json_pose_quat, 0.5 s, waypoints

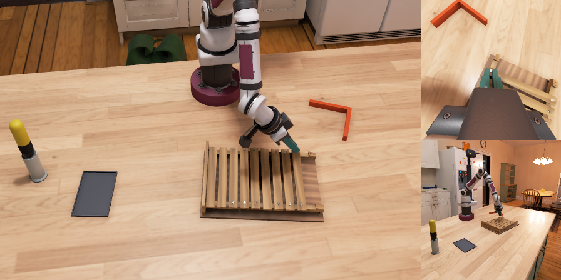R 340 167 66, -10 56 -82, 98 18 0, 6. Camera 1131 -171 995, -67 9 -74, 13 99 0
{"arm": {"position": [0.340, 0.167, 0.066], "rotation": [0.230, -0.612, -0.732, -0.191], "gripper": 0.006}}

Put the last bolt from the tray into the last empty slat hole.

{"arm": {"position": [0.339, 0.167, 0.061], "rotation": [0.230, -0.612, -0.732, -0.192], "gripper": 0.004}}
